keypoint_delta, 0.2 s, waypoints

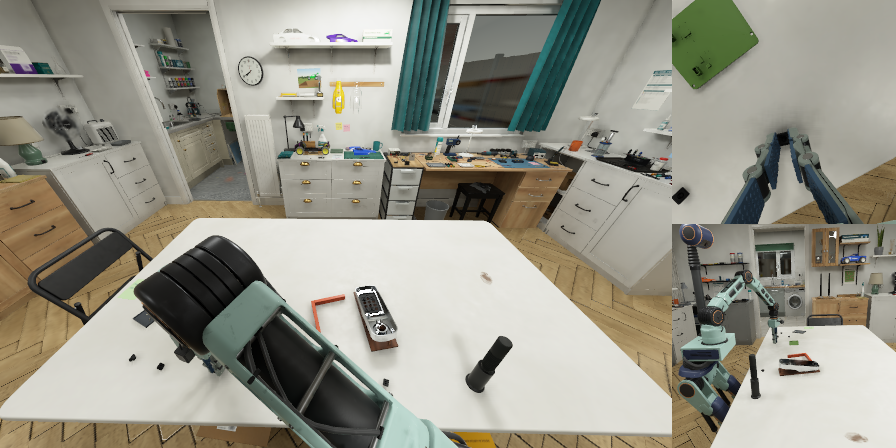R -347 696 318, 1 100 0, 95 -1 -32, 15. Base. Head 1 33. Camera 725, 0 54 84, 100 0 0

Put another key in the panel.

R505488502504500499494500501 B500500500 E500500
